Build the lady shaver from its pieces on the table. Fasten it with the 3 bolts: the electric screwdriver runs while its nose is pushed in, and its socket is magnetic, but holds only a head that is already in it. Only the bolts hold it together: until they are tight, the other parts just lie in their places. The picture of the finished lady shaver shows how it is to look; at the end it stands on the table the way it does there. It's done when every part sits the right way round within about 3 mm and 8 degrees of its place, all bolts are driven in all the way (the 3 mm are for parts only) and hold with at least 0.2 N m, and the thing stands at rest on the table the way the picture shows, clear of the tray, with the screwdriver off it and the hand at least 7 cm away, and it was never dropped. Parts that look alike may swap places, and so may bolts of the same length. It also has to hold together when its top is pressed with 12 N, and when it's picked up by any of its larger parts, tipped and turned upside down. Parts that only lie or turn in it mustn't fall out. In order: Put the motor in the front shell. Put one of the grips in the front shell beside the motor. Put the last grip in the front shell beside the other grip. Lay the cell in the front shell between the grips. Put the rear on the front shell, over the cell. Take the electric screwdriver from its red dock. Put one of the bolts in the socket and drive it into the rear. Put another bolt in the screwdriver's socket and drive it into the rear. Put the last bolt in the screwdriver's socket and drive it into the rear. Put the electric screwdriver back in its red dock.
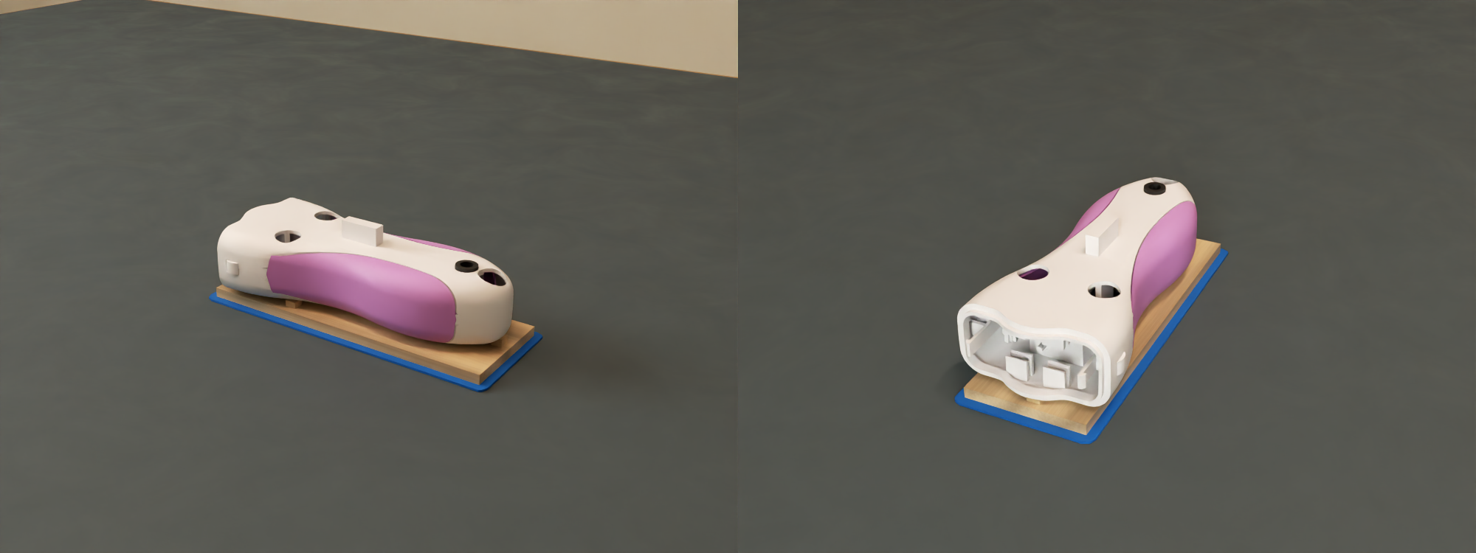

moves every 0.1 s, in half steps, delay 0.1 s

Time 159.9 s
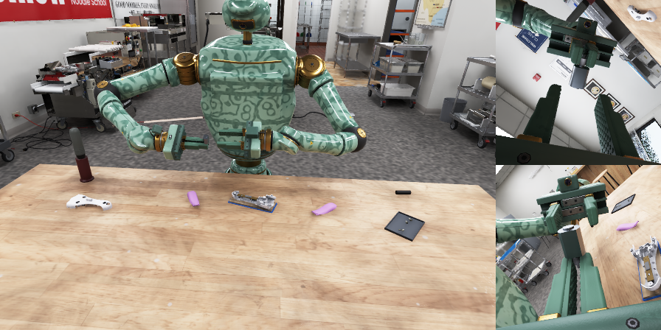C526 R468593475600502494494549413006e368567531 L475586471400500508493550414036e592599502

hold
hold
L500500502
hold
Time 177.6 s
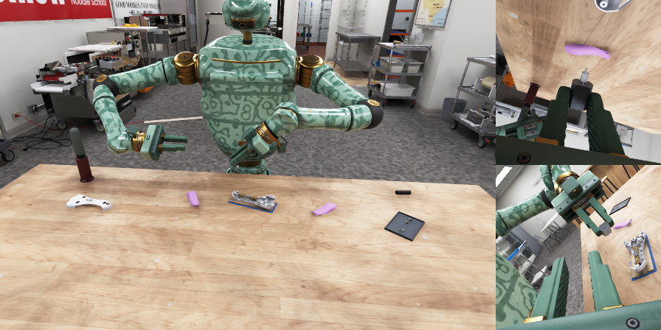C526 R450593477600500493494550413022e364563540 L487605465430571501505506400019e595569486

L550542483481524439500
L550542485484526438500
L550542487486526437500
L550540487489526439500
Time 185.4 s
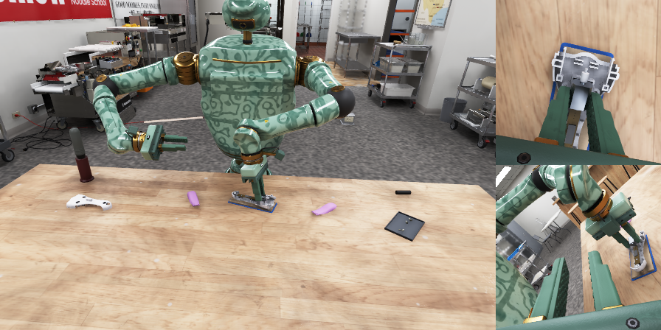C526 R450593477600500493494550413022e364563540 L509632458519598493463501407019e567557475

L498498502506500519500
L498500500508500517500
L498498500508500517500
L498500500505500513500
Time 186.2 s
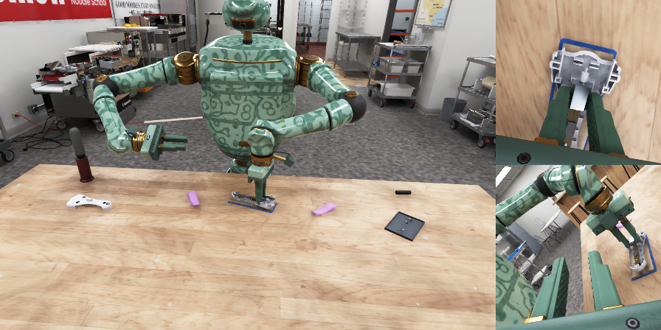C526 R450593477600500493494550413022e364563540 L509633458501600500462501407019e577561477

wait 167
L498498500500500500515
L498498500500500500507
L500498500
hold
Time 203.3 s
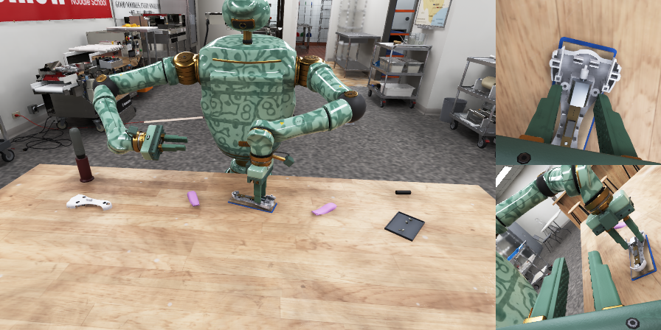C526 R450593477600500493494550413022e364563540 L509633458501600500462501407026e577561477

hold
hold
L500498502
L500486502
L502470500500504500522
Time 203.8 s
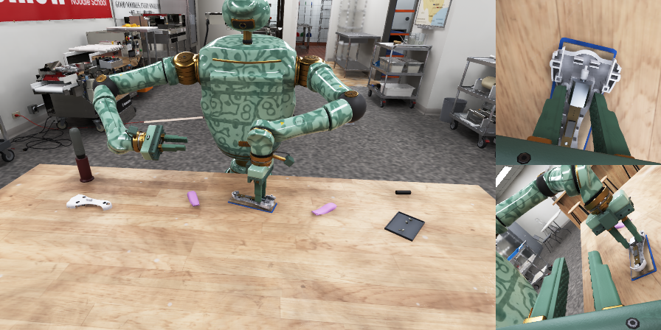C526 R450593477600500493494550413022e364563540 L509632458501600500462501407026e577561477

L508460500500516500500
L519458502502530500500
L541470499502548500500
L561486497502566500500
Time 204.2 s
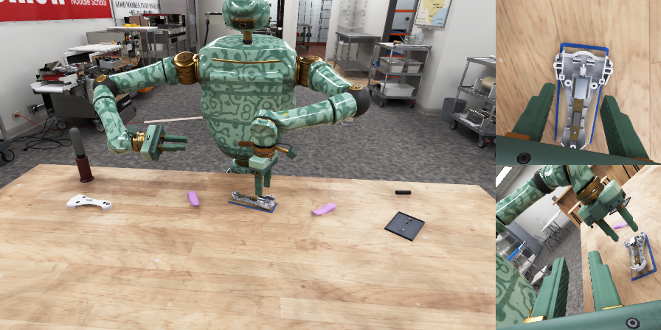C526 R450593477600500493494550413022e364563540 L512624458501600501448501414048e579557477

L572496494502578500500
L574496494502580500500
L576498494502582500500
L576498494504582499500
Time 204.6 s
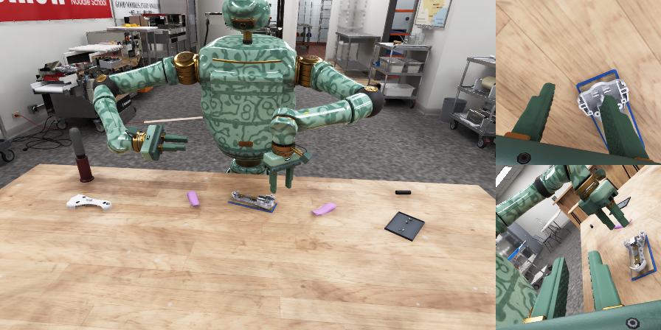C526 R450593477600500493494550413022e364563540 L527623457501600501410502456048e592559482

L578500493504582499500
L580500493502584500500
L580502493502584500500
L578502493504582499500
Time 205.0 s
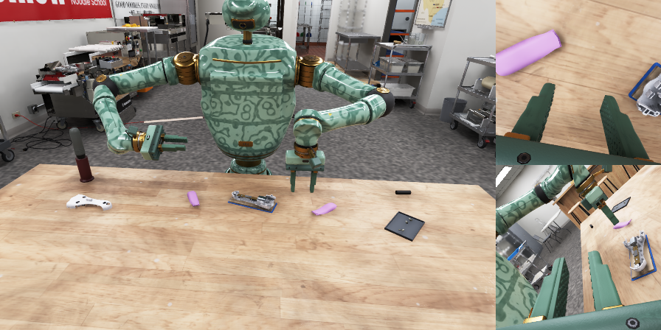C526 R450593477600500493494550413022e364563540 L544623455503600502401502515048e603561490

L577502496504582499500
L571500497504580501500
L559506499504570501500
L547516500504560499500
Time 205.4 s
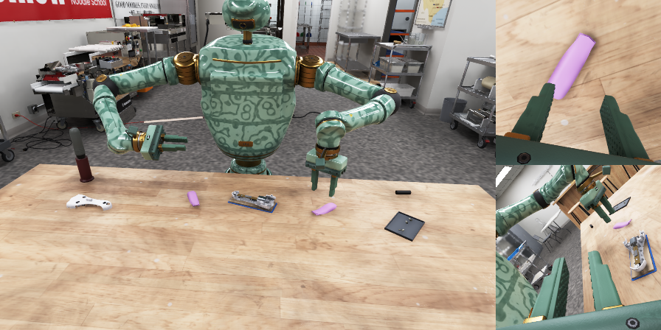C526 R450593477600500493494550413022e364563540 L560624454504600503426501568048e612563498

L527524500502538500500
L512528499500518500500
L502520502
L500508500
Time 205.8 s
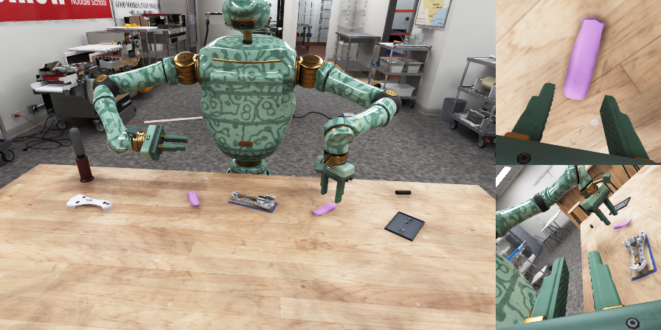C526 R450593477600500493494550413022e364563540 L565629454505600503445500584048e615566501

hold
hold
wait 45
L500506502500500500503
L500518500500500498500
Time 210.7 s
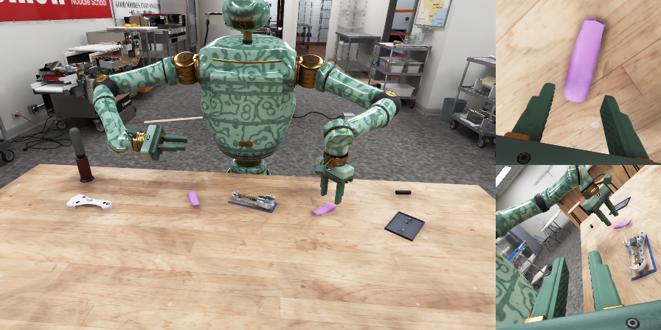C526 R450593477600500493494550413022e364563540 L565629454505600503445500583048e615566501

L500526500500500498497
L500526502e500506500
L502520502
L502514500498500500500
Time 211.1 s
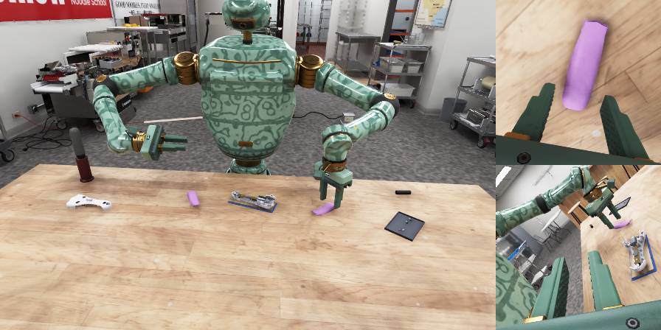C526 R450593477600500493494550413022e364563540 L565634454506600503445500583048e614568501

L500512502
L500510502
L500508502500500500503
hold
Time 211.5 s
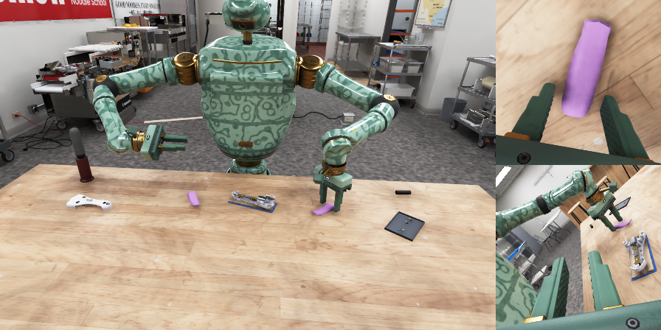C526 R450593477600500493494550413022e364563540 L566637454505600502445501583048e614569501

L500502500500500500497
hold
L500500500500500500497
hold
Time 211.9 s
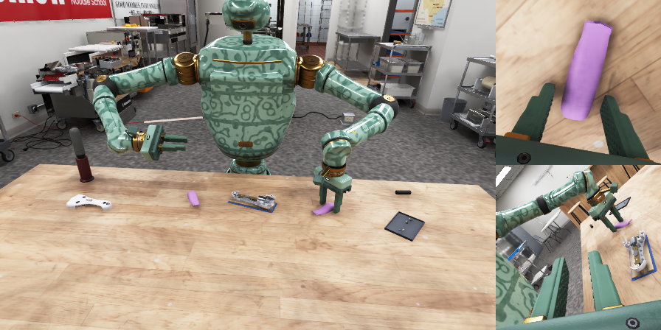C526 R450593477600500493494550413022e364563540 L566638454505600503445501583048e614570501

L500500502500500500497
hold
L500498502500500500497
hold
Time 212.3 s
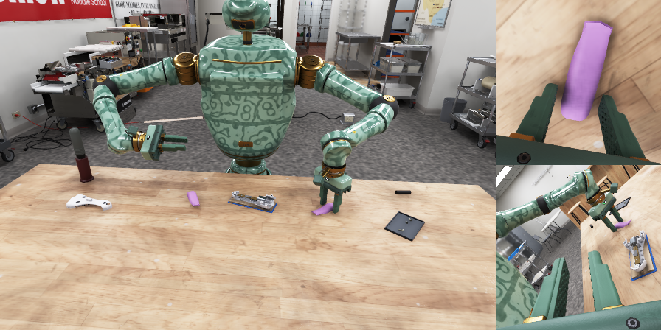C526 R450593477600500493494550413022e364563540 L566638454505600503445501583043e614570501

L500498500500500500497
hold
L500500500500500500497
hold
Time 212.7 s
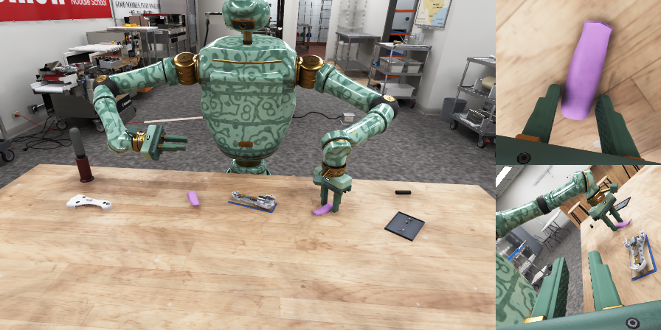C526 R450593477600500493494550413022e364563540 L566638454505600503445501583037e614570501

L500500502500500500497
hold
L500498502500500500497
hold
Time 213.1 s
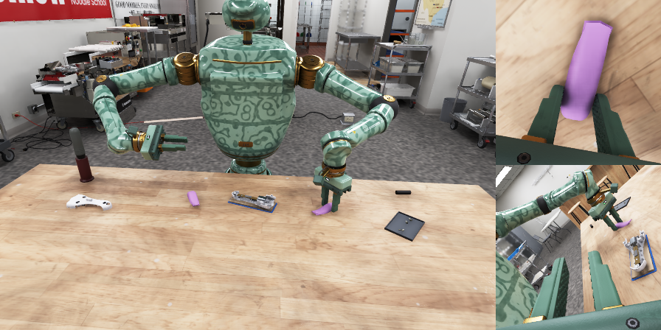C526 R450593477600500493494550413022e364563540 L566638454505600503445501583031e614570501

hold
L500500500
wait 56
L500498500
L500484500
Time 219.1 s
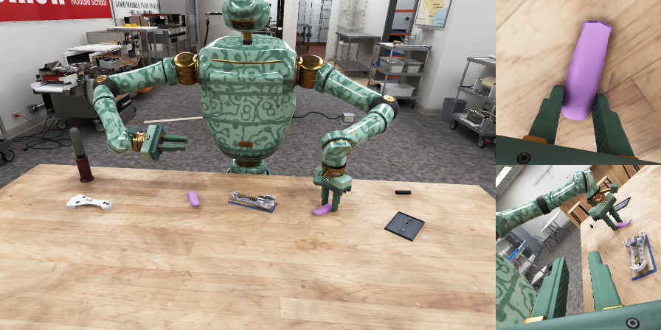C526 R450593477600500493494550413022e364563540 L566638454505600503445501583030e614570501

L500466502
L484448503503496505500
L459438507506494511500
L431440511509492514500
